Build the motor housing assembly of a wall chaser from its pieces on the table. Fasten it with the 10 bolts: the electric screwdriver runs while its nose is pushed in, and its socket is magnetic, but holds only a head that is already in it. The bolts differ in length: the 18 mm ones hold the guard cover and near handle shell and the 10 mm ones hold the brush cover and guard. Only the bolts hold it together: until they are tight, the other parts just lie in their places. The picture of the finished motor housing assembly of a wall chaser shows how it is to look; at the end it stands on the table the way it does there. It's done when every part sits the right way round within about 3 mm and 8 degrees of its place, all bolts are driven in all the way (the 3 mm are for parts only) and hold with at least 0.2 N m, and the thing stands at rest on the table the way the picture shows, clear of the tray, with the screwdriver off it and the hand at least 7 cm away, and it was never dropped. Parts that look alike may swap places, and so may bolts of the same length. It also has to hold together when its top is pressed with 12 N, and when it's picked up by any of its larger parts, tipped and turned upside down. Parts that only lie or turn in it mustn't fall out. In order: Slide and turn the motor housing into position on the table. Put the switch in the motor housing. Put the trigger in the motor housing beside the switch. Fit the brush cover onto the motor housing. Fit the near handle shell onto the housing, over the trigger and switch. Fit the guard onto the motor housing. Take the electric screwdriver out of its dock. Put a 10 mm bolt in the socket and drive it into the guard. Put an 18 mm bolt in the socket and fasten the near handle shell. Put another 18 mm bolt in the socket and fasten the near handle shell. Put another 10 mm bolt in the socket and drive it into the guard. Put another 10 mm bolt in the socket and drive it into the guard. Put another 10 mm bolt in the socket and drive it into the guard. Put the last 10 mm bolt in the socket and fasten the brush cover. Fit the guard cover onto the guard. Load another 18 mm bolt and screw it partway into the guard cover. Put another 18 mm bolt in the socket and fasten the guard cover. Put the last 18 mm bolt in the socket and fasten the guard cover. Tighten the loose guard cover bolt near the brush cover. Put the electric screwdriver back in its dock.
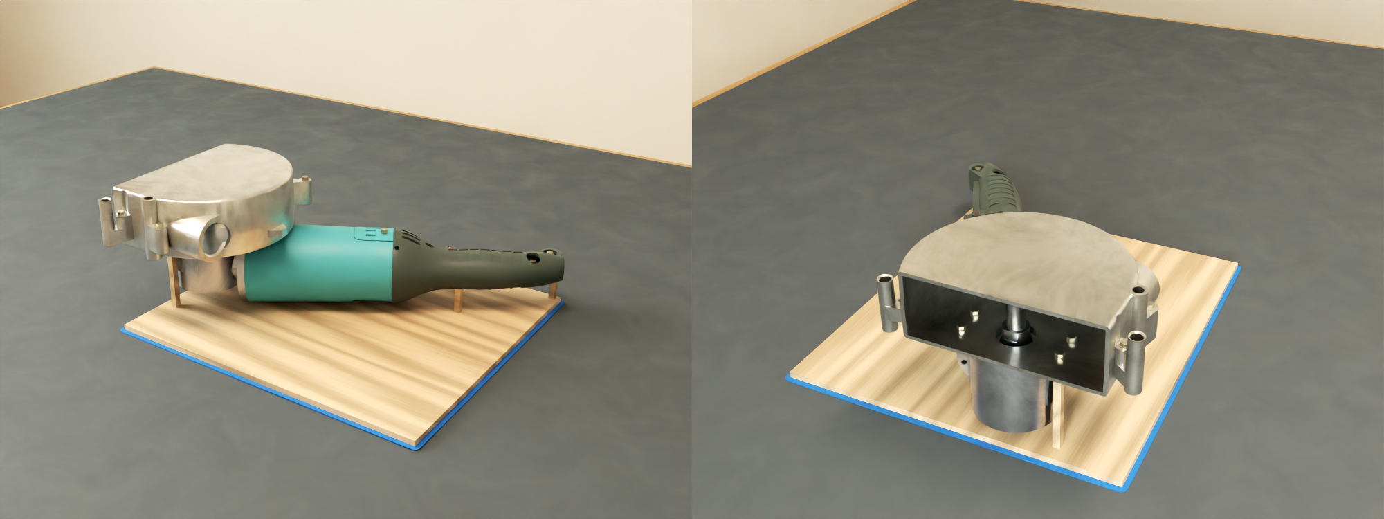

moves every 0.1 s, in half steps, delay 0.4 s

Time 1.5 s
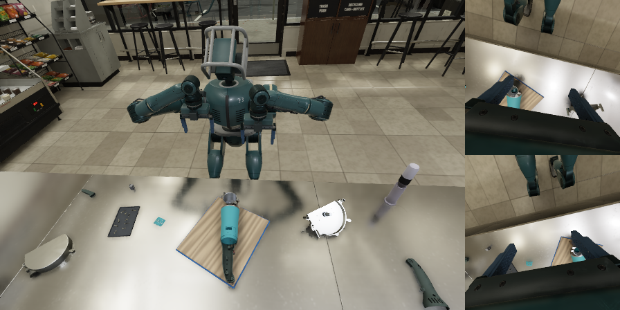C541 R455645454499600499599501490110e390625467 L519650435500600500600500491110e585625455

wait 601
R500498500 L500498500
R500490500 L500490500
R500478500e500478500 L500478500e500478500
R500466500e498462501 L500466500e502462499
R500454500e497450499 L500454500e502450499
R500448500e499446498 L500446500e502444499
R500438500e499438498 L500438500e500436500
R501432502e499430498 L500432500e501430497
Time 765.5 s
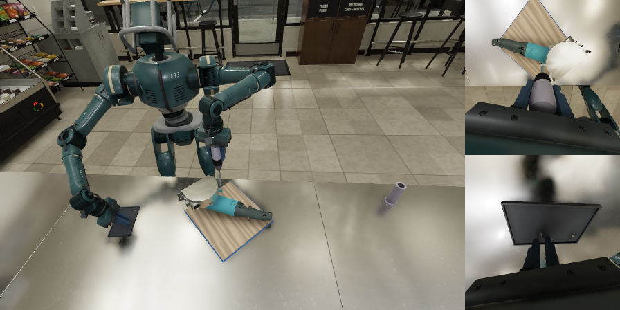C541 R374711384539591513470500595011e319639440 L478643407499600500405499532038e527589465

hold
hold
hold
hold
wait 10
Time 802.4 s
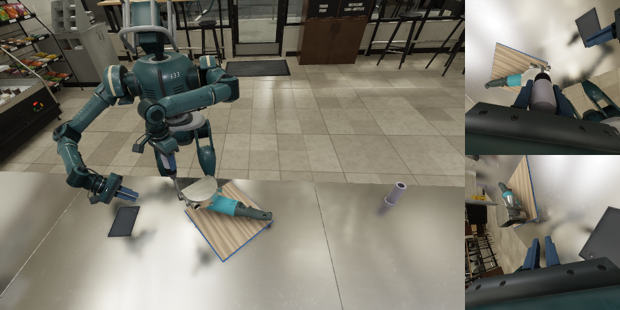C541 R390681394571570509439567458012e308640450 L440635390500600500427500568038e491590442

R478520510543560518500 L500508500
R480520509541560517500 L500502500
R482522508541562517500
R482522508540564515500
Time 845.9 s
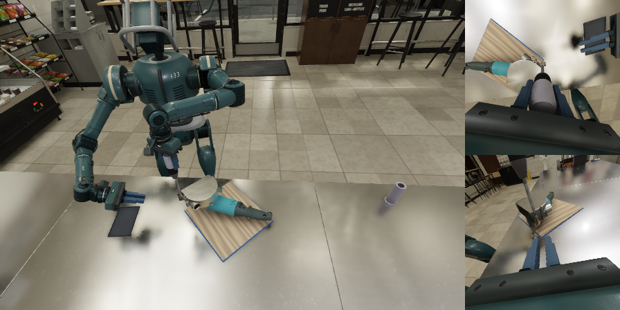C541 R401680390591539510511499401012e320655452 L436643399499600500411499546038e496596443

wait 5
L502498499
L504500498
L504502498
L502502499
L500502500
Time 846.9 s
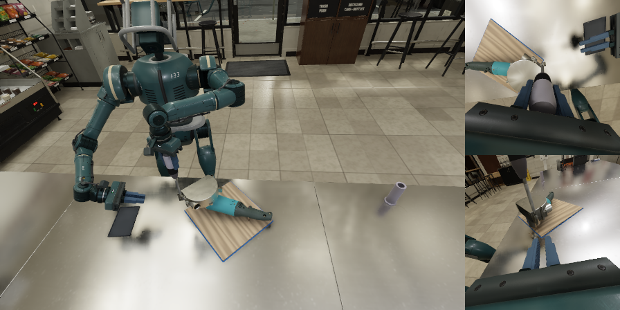C541 R401680390591539510511499401012e320655452 L436643399499600500411499546038e496596443

L501502502
L501502502
hold
hold
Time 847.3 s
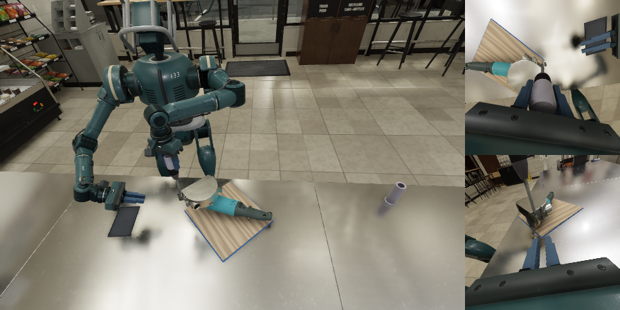C541 R401680390591540510511499401012e320655452 L436644398499600500411499546038e496596443

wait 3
L500498500
L498502501
L497506499
L497508499
L500508500
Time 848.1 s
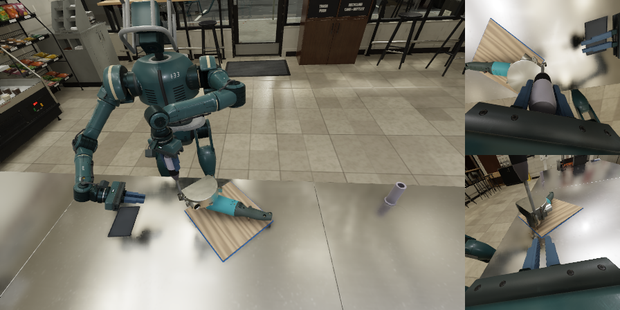C541 R401680390591539510511499401012e320655452 L436645398499600500411499546038e497597443

L500508500
L498508501
L498510501
L498512501
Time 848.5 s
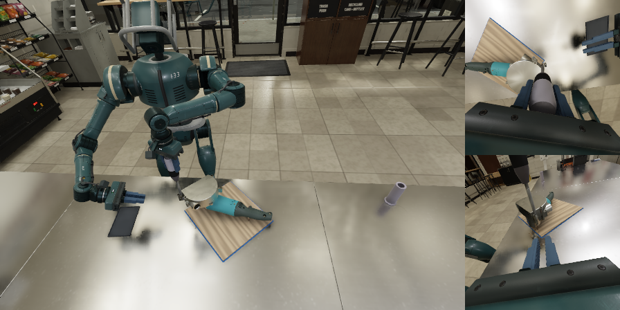C541 R401680390591540510511499401012e320655452 L436647398500600500411500546038e496597443

L500512500
hold
hold
hold
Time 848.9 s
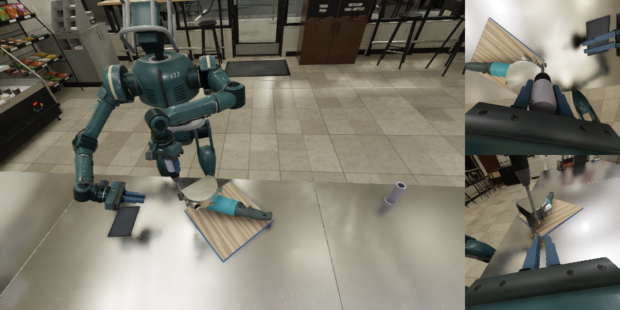C541 R401680390591540510511499401012e320655453 L436648398500600500411500546038e496598443

hold
hold
hold
hold
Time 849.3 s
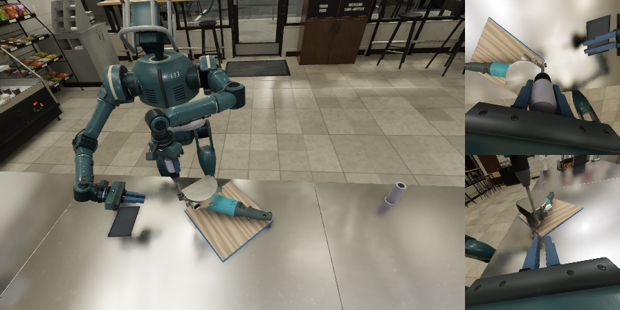C541 R401680390591540510511499401012e320655453 L436648398500600500411500546038e496598443

hold
hold
hold
hold
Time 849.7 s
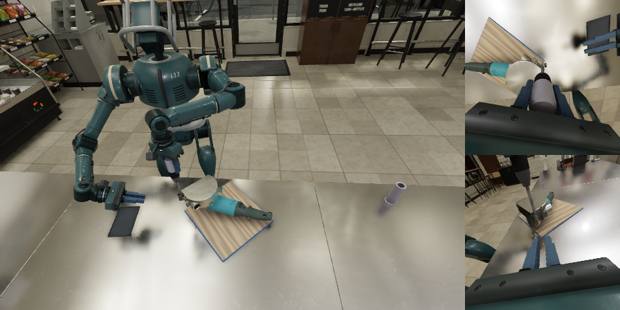C541 R401680390591539510511499401012e320655453 L436648398500600500411500546038e496598443

hold
hold
hold
hold
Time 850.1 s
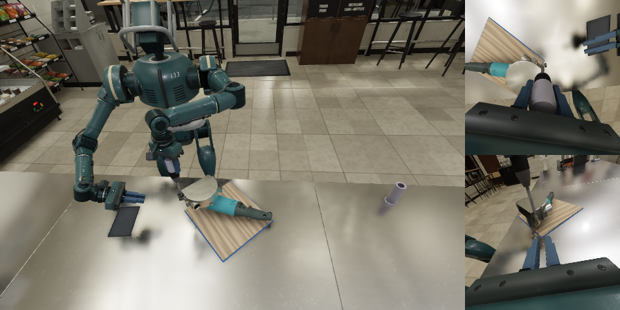C541 R401680390591539510511499401012e320655453 L436648398500600500411500546038e496598443

hold
hold
L498508501
L498510501
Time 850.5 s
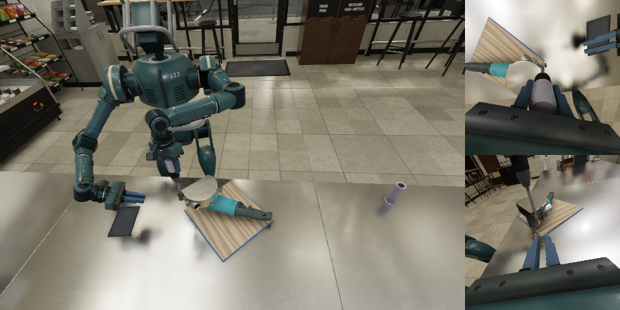C541 R401680390591539510511499401012e320655452 L436648398500600500411500546038e496598443

L498512501
hold
L498510501
L498510501
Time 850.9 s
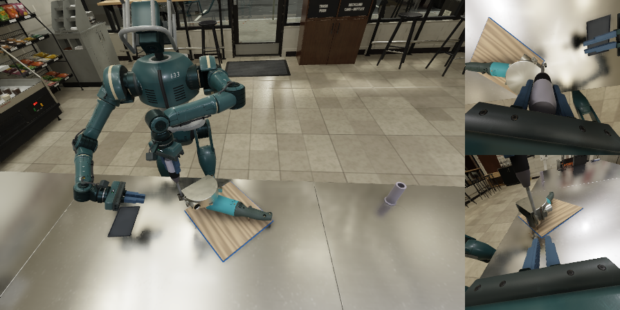C541 R401680390591540510511499401012e320655452 L436648398500600500411500546038e496598443

hold
hold
L498510501
hold
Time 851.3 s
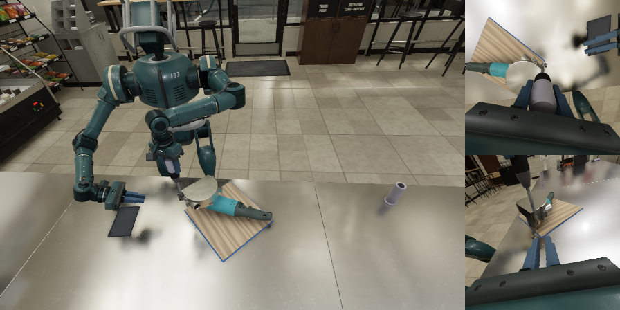C541 R401680390591540510511499401012e320655453 L436649398500600500411500546038e496599443

hold
hold
L498510501
hold
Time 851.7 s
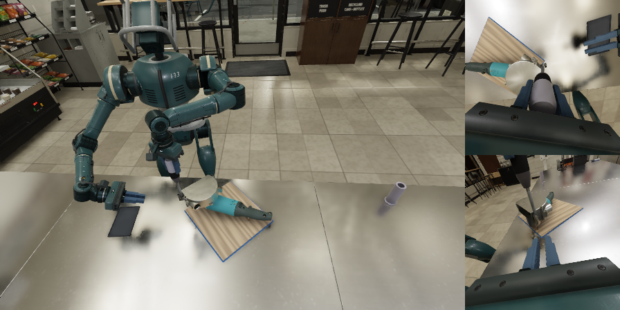C541 R401680390591540510511499401012e320655453 L436649398500600500411500546038e496599443

L500510500
hold
hold
hold
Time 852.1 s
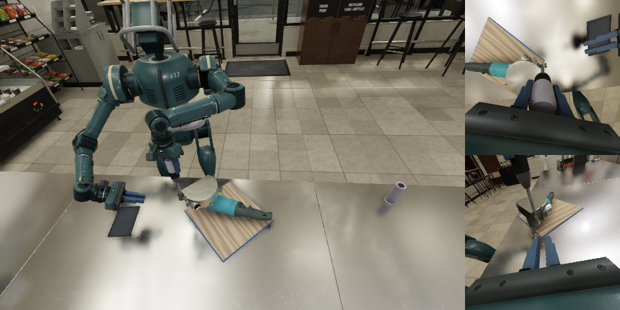C541 R401680390591540510511499401012e320655452 L436649398500600500411500546038e496599443

L498510501
hold
hold
L498510501
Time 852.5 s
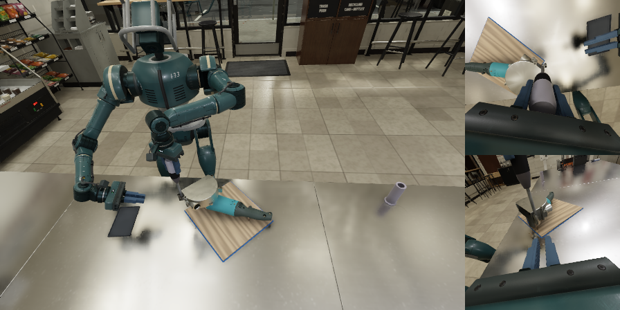C541 R401680390591540510511499401012e320655453 L436649398500600500411500546038e496599443

hold
L497510499
L499512498
hold
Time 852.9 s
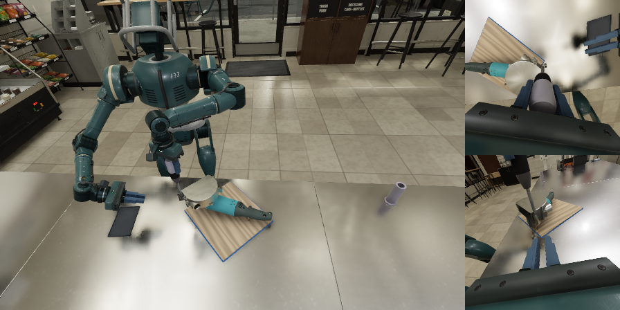C541 R401680390591540510511499401012e320655452 L436649398500600500411500546038e496599443

hold
L498510501
hold
hold
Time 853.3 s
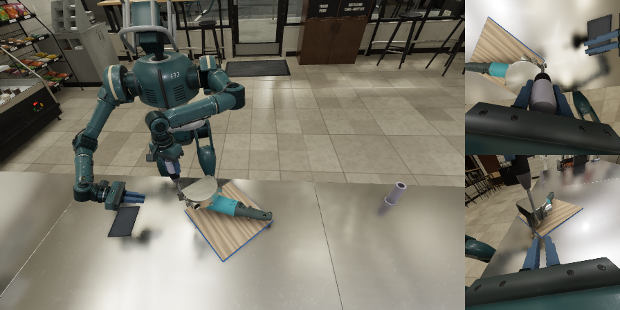C541 R401680390591539510511499401012e320655452 L436650398500600500411500546038e496599443

L498510501
hold
hold
hold
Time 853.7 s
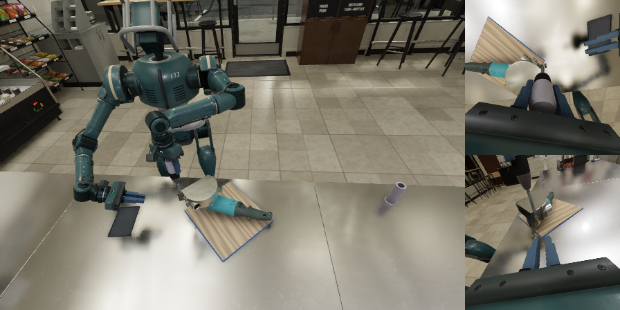C541 R401680390591540510511499401012e320655452 L436650398500600500411500546038e496599443

hold
hold
hold
L498510501
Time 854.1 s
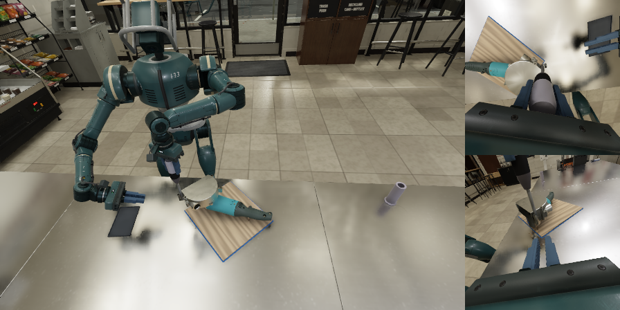C541 R401680390591540510511499401012e320655452 L436650398500600500411500545038e496599443

hold
hold
hold
hold
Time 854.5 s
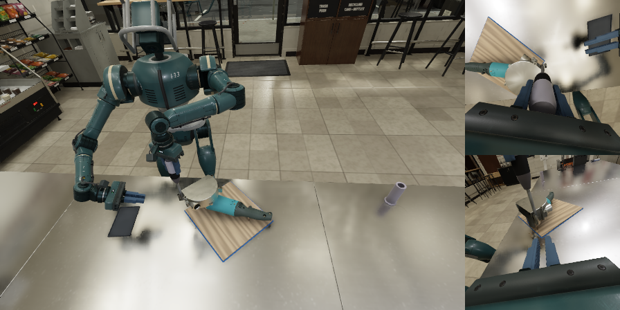C541 R401680390591540510511499401012e320655452 L436650398500600500411500545038e496599443

hold
hold
hold
hold
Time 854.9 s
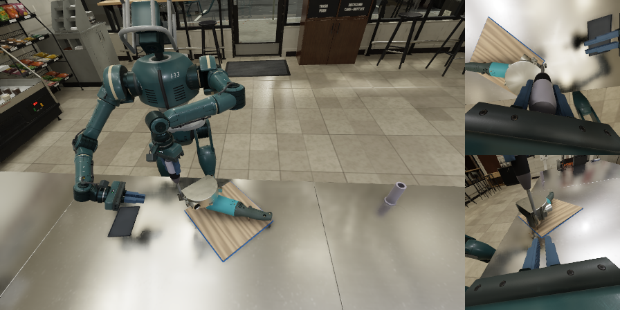C541 R401680390591540510511499401012e320655452 L436650398500600500411500546038e496599443

hold
L498504501
L498496501
L498484501
L498472501
L498450501
L501446502
L500458500
R500502500 L500472500
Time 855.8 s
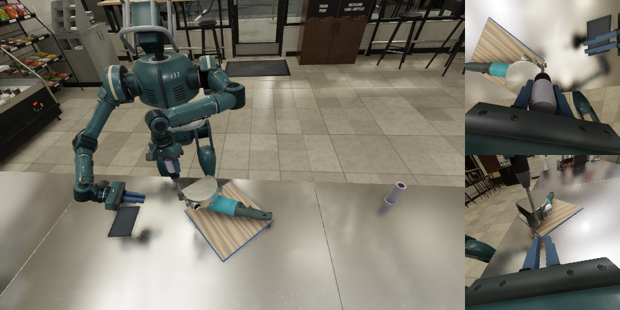C541 R401680390591539510511499401012e320655453 L436649398500600500411500546038e496598443

L500486500
hold
hold
hold
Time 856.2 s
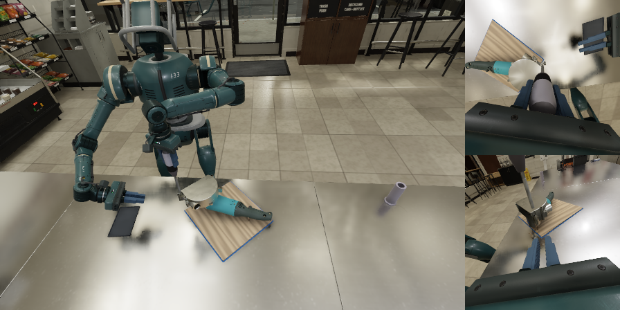C541 R401680390591539510511499401012e320655453 L436639399499600500411499546038e496594443

hold
hold
hold
hold
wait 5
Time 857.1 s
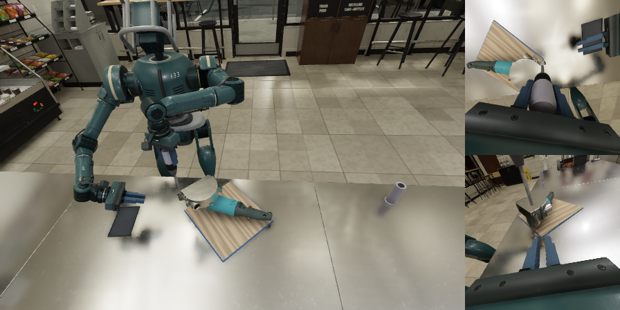C541 R401680390591539510511499401012e320655453 L436638398499600500411499546038e496593443

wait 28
L500494500
L503490501
L508484503
L520476504500502500500
L536470507500506500500
L556472512500510500500
L574478517500512500500
L588488519500514500500
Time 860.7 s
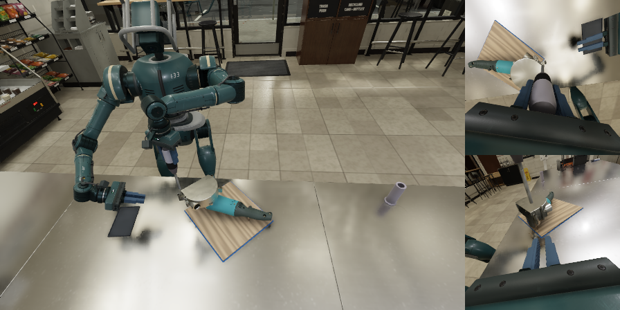C541 R401680390591539510511499401012e320655453 L437636399499600500411499546038e496593444

L594498518500516500500
L594510518502516499500
L588520519502514499500
L576530518500512500500
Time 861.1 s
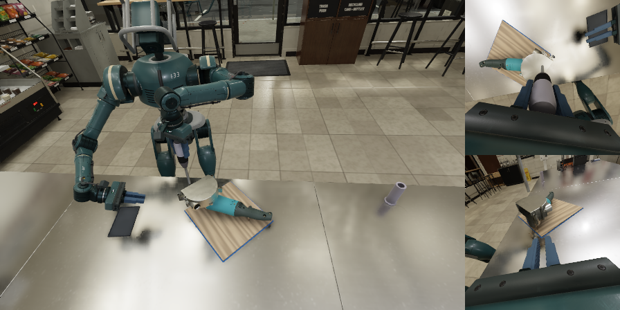C541 R401680390591539510511499401012e320655453 L450631401499600500415500552038e505591448

L559534515500510500500
L542536509
L524536504502504499500
L510532502500502500500
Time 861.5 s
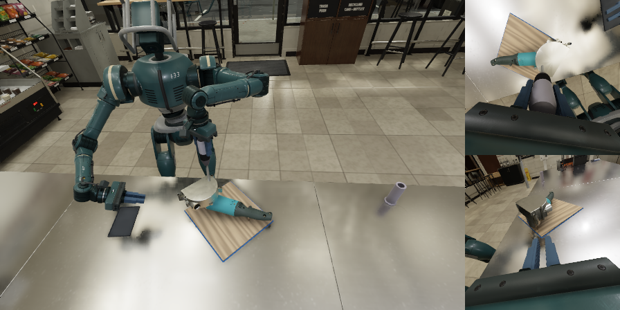C541 R401680390591539510511499401012e320655453 L469634406499600500421499561038e520594457

L503524501
L500512500
L502506499
hold
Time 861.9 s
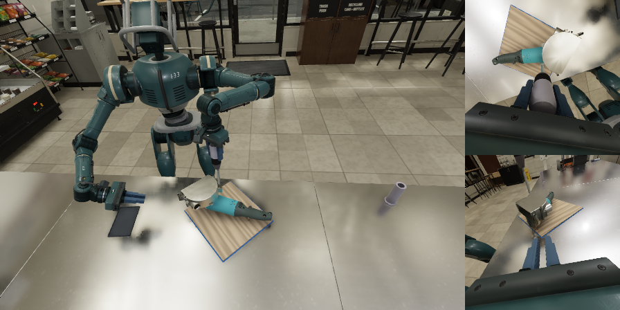C541 R401680390591539510511499401012e320655453 L477643407499600501424499565038e527599462

hold
hold
hold
hold
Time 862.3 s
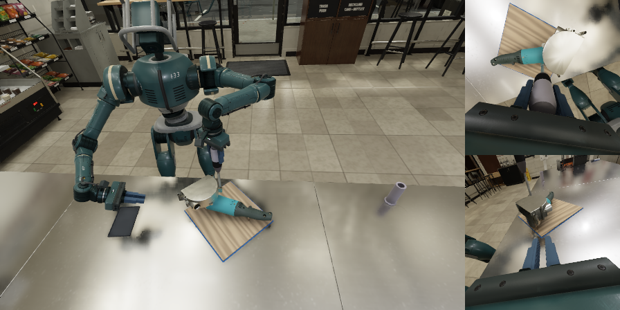C541 R401680390591540510511499401012e320655453 L478646407499600500424499565038e527601463

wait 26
L503500501
hold
L503502501
L500502500
L500504500
L500504500
L500504500
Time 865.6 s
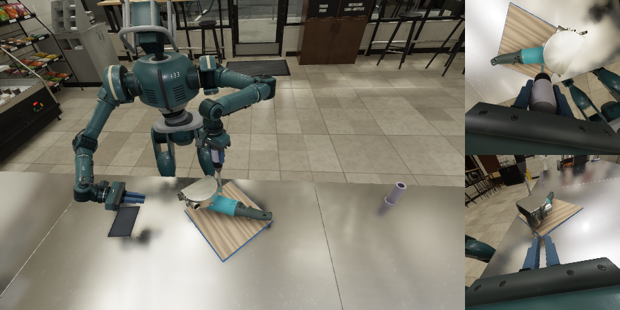C541 R401680390591540510511499401012e320655453 L478646407499600500424499565038e528601463

L498502501
hold
hold
hold
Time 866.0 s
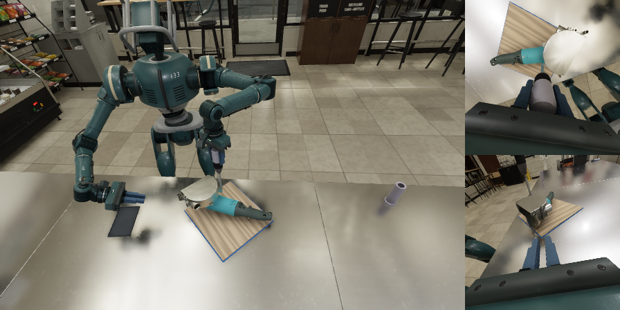C541 R401680390591540510511499401012e320655453 L478647407499600500424499565038e528601463

hold
Le499516498
hold
hold
R496496502498500501504 L500500500
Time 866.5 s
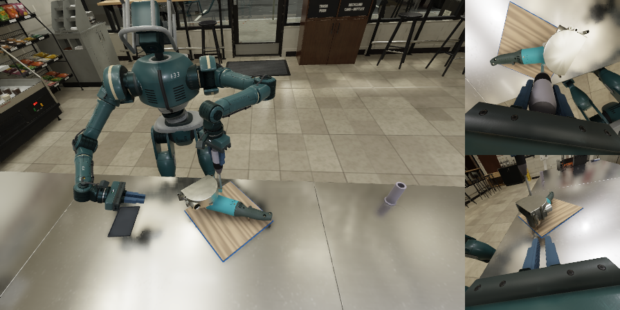C541 R401680390591540510511499401012e320655453 L478648407500600500424500565038e528602463

R489496505496498506500 L500504500
R476492509494498516500 L498508501
R459488517490496527500 L496512502
R440484523488494536505 L496512502
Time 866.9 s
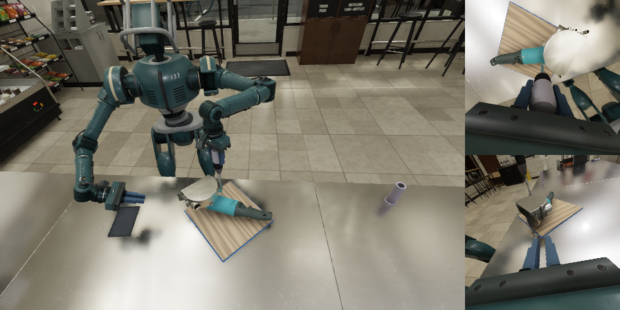C541 R401680390591540510511499401012e319656452 L478648407500600500424500565038e527604463

R423482529486490546500 L498512501
R409478533482488552505 L497512499
R404478535481488555500
R402476536484486556506
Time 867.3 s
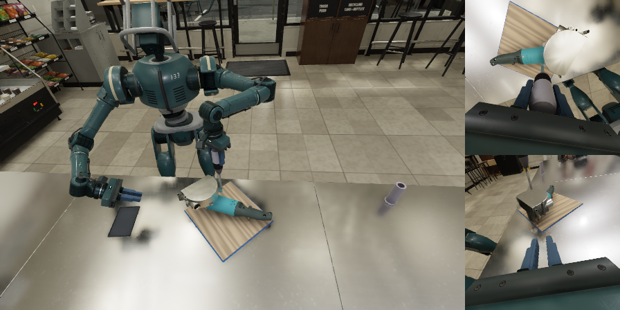C541 R396678392586550509513495401016e314652453 L478648407500600500424500565038e527604463

R403474533486484557500 L498510501
R405470533488484556504
R409470531490484555500
R414470528493486552503 L500510500
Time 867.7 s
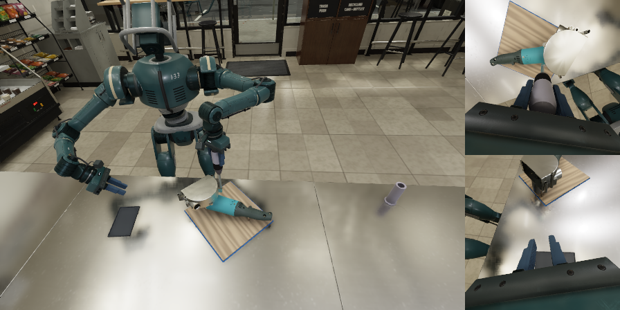C541 R377674398562578506523489403026e301640456 L478649407500600500424500565038e527604462

R429474524495488542500
R447480518497490532500
R466488511498492521500 L497510499
R483494506499496512500
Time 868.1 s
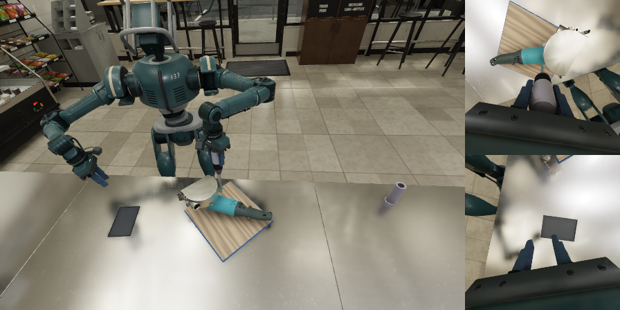C541 R357668405526597502538492408036e294629459 L478649407500600500424500565038e527604463

R494498501
R497500499501500502504 L498510501
hold
R502500499500500500497
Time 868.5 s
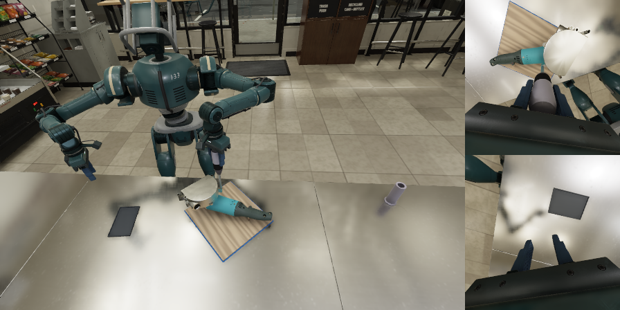C541 R345663409502600500545499411039e292624461 L478649407500600500424500565038e527604463

L498510501
hold
hold
L500510500
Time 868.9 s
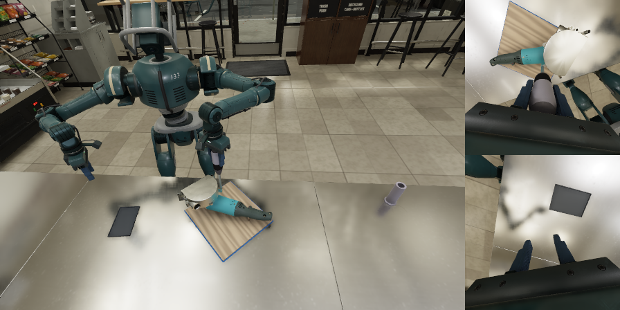C541 R344663410499600500546500411043e292624461 L478649407500600500424500565038e527604463

hold
L498510501
L498510501
hold
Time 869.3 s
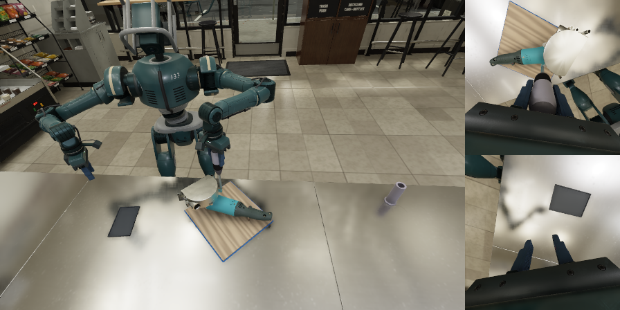C541 R344662410499600499546500411040e292624461 L478649407500600500424500565038e527604463

hold
hold
L498510501
hold
